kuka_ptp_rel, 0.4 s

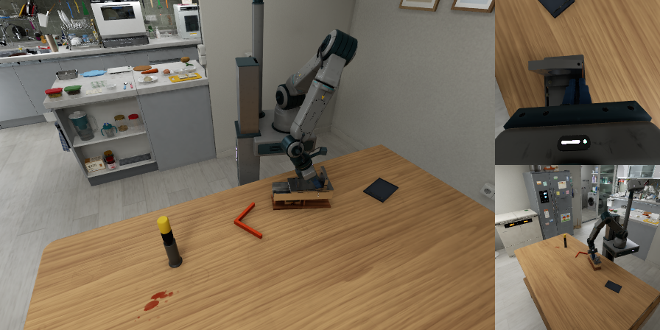R joints 72 43 -36 130 -102 -57 12, 96 -372 122, 53 -3 -85, -6 -100 0, 6. Torso joints 571. Base. Camera -274 -1138 811, 9 80 -59, 99 -12 -2

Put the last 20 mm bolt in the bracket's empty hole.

PTP_REL {A1 -0.13, A2 -0.36, A3 -0.04, A4 0.42, A5 0.38, A6 0.37, A7 -0.53}
GRIP(20.1)
